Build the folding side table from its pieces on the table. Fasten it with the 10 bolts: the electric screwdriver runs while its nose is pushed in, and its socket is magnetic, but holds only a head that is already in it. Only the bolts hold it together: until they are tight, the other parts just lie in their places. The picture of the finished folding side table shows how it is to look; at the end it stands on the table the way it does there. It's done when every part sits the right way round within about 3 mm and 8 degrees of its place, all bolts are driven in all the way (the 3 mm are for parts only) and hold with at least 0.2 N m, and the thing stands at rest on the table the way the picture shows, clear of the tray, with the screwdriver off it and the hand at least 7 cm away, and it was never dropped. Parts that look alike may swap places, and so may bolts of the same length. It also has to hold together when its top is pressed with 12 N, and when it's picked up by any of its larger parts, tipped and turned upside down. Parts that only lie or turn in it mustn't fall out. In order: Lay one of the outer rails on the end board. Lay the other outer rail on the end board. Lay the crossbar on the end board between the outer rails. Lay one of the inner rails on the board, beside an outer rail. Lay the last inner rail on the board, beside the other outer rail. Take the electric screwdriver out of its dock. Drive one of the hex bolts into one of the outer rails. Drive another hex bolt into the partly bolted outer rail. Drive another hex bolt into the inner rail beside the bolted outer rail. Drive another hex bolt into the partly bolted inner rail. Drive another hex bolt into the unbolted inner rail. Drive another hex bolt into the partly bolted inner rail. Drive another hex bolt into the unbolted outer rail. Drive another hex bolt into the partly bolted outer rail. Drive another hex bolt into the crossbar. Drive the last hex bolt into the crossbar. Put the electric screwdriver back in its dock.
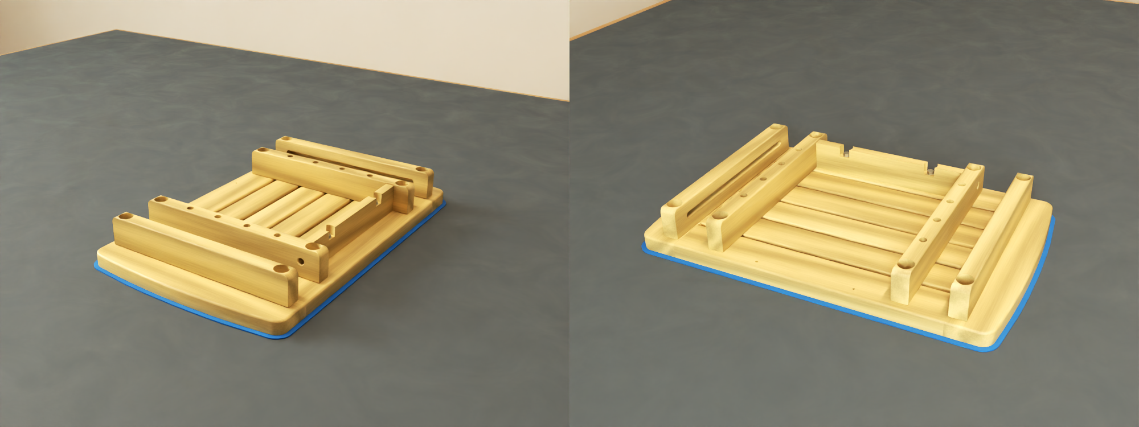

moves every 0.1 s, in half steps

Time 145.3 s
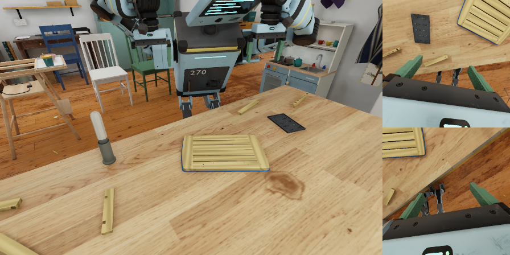C533 R462556446501600499402501481110e407504500 L569553454500600500402500481110e624533496

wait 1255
B500499501
B501497502
B501494503
B502490505
B503487507
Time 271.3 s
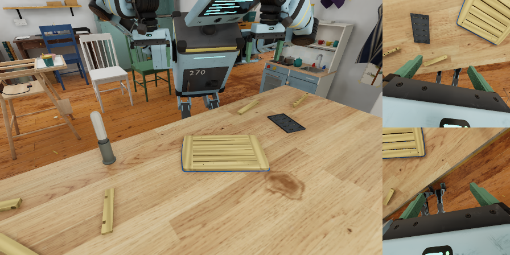C533 R461556444501600499402500480110e406504498 L568553454500600500402500480110e623533496

B504485508
B504482510
B504479512
B505477513
B506475514
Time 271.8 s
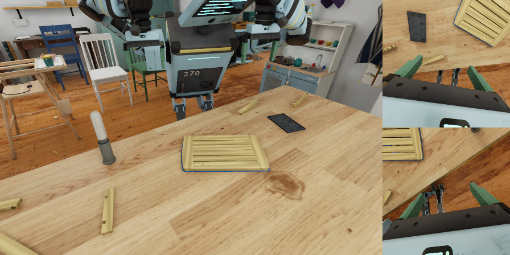C533 R456556438501600499403500476110e399504489 L563553452500600500403500476110e616533496

B506472515
B507470516
B507468517
B508467518
B508465519
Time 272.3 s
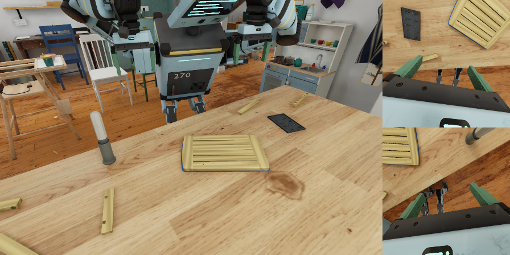C533 R449556427501600499405500470110e388504475 L554553448500600500405500470110e604533495

B508464520
B508463521
B509463521
B509462521
B509462521
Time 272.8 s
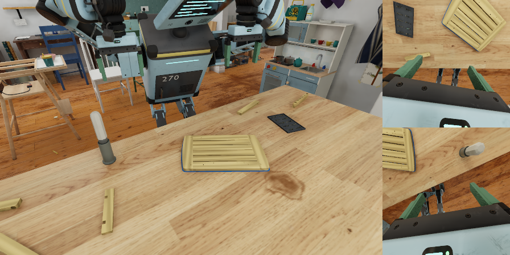C533 R442556414501600500407500463110e377504456 L545553442500600500407500463110e591533494

B509461521
B509461521
B509462521
B509463521
B508464520
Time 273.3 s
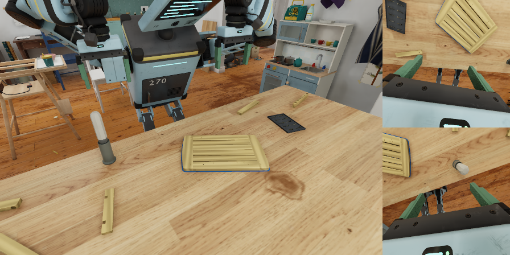C533 R435556399501600500411501455110e367504436 L535553436500600500411500455110e577533491

B508465519
B508466519
B508467518
B507469517
B506471516
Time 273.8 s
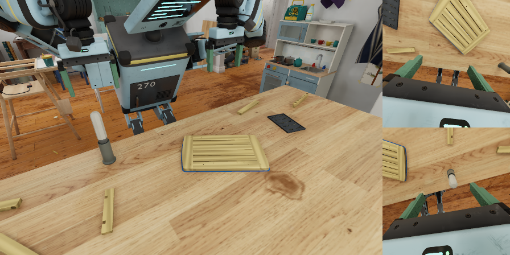C533 R430556385501600500414501449110e360504418 L527553430500600500414500449110e565533488

B506474515
B506476513
B505478512
B504480511
B503483509
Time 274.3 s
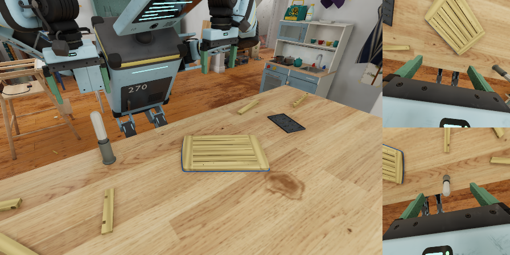C533 R427556376501600500417501445110e355504405 L522553425500600500417500445110e557533485

B503486508
B503489506
B502492504
B501495503
hold
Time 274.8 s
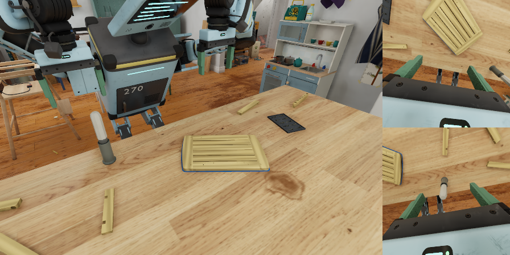C533 R426556372501600500418501443110e354504399 L520553423500600500418500443110e553533484

hold
hold
hold
hold
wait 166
R494498497
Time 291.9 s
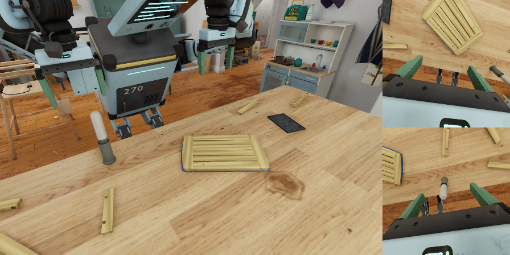C533 R426556372501600500418500443110e354504399 L520553423500600500418500443110e553533484

R486498489497500500500
R475496482e483502509
R465494478496498502500
R455494474493498502500e471504513
R445494470493498502500e464506518
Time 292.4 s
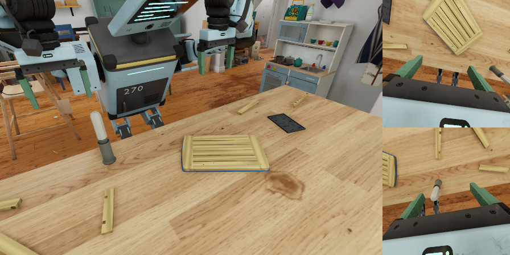C533 R417554366500600495419498442110e348506401 L520553423500600500418500443110e553533484

R437494468493498502500e458510518
R428498465493496502500e454516520
R420500465493496502500e450520521
R413504467494494503500e448526523
R410510470494492503500e448530523
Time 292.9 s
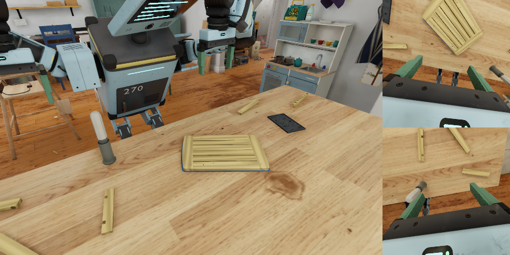C533 R395555357500599489421493438110e335511406 L520553423500600500418500443110e553533484

R407518473496492504500e448538520
R409524477499490504500e450542518
R412534480502486504500e452546515
R417542482502484504500
R426548485503482506500e462558508
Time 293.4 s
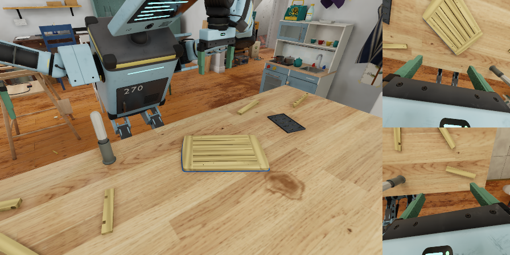C533 R371564351498599489430491429110e321524411 L520553423500600500418500443110e553533484

R435554488506478506500
R446558490506474506500
R457562490506472506500e477562495
R469564492507470504500e484566488
R481564491509466505500e492562482
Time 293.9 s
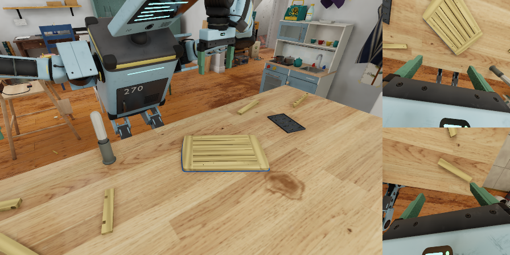C533 R359581348497600494452494413110e314541410 L520553423500600500418500443110e553533484

R493560490507464507500e499558477
R503556489506464508500e506554476
R510550490506464508500e511548474
R515546490506464508500
R521536487503464508500
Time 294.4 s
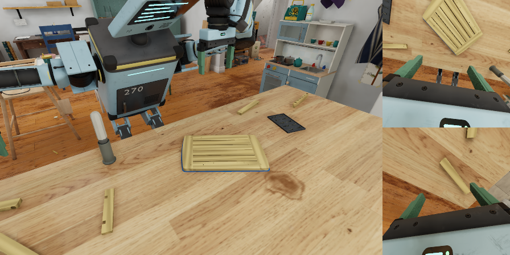C533 R361595345491600498486496401110e316555404 L520553423500600500418500443110e553533483

R524534489503466508500
R525526488503468508500
R524520487502470510500e522522474
R522514488500472508500e519510477
R521510490500476508500e518506481 Le500502500
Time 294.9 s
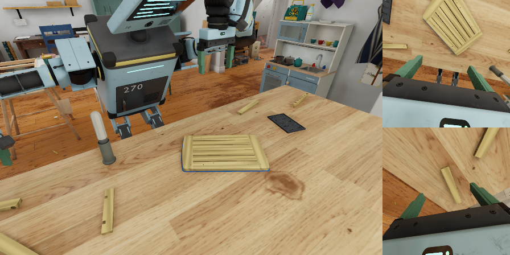C533 R367601342483599496515498401110e321561396 L520553423500600500418500443110e554531484

R518510492502480507500
R517502491500482506500
R513502493500486506500
R508502497500490503500e507498493
R504500498499496501500
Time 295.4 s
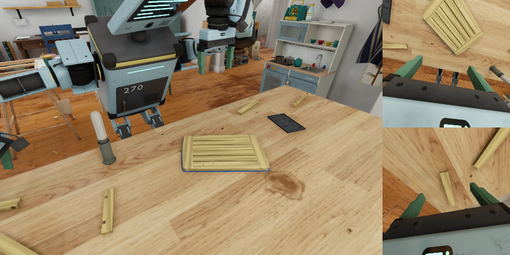C533 R371602340479598494528500404110e325563393 L520553423500600500418500443110e554532484

hold
hold
hold
hold
R500500500
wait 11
R500502500500500500495
R497506500
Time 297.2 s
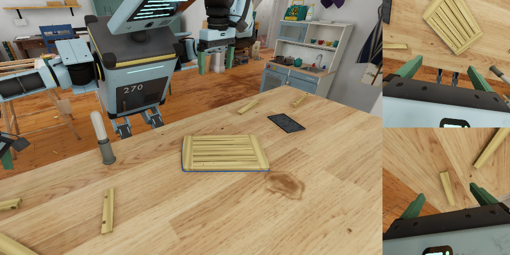C533 R371602340479598493528499404105e325563393 L520553423500600500418500443110e554532484

R497512500500500500486
R496520499
R496526499500498500479
R494532500
R496536499500500500480
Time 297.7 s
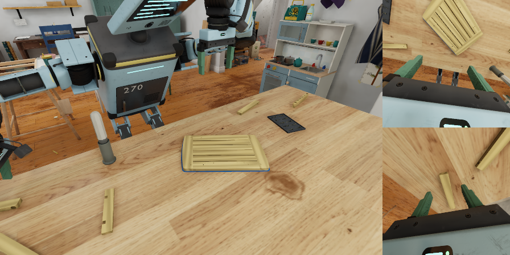C533 R370608340479598493529500404071e324563394 L520553423500600500418500443110e554532484

R494532497
R494524497500500500494
R497516497
R499510499
hold
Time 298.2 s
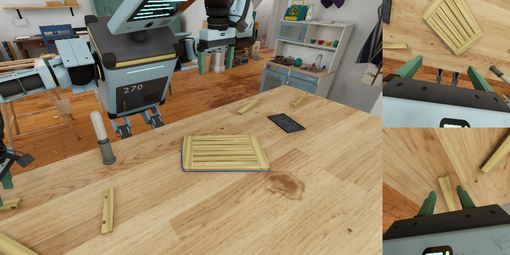C533 R369614339479598493528500404051e323564394 L520553423500600500418500443110e554532484

hold
hold
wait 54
R500506500
R499512501
R500522503501502501500
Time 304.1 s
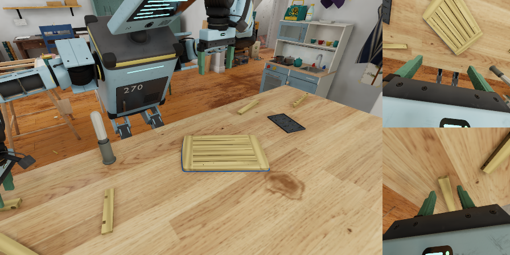C533 R369616339479598494528500404051e323564395 L520553423500600500418500443110e554532484

R500530503
R499534501
R497532500
R499524501
R500516503
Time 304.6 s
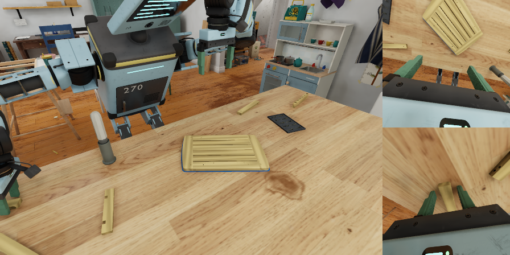C533 R369624340478597494528500404051e323565395 L520553423500600500418500443110e554532484

R500508500
R500502500
hold
R500500500501500499464
hold
hold
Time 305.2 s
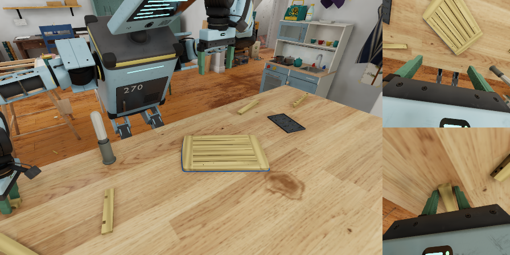C533 R369624340479598495528501404032e323565395 L520553423500600500418500443110e554532484

hold
hold
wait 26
R500498500 L499500499500500500497
R501488501 L494504492500498503507
R501474501 L488510483500496508490e496496496
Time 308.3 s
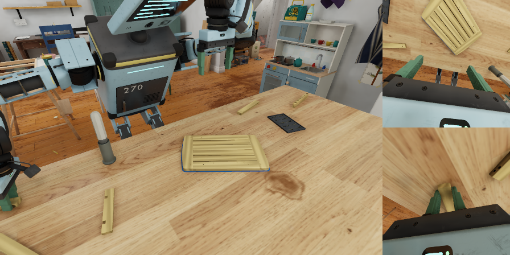C533 R369623340479598495528501404027e323565395 L519553422498600500419498442107e553533483

R503454500 L481520468500494514500e490488493
R508440500501496499500 L475528454501492520488e487490485
R533444506503486491500 L467536441501490525500
R557456513505476483500 L461542433502488530489
R568472518507472479500 L459546430501488531500
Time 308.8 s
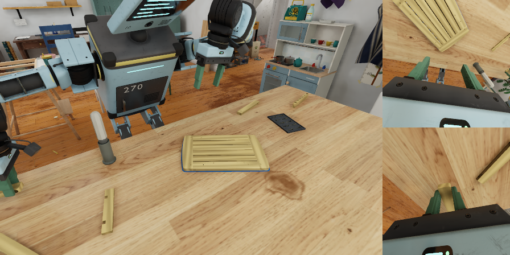C533 R378609342488599495540500408027e324564393 L511563407476597501427482435077e549535476

R568480521507472479500 L457542429501488531489
R567484522507472479500 L456542428501488531500e472538454
R568484521507472479500 L456542425501486531489
R570484522507472479500 L457540423501486531500
R569488524507472479500 L456540425501488531490
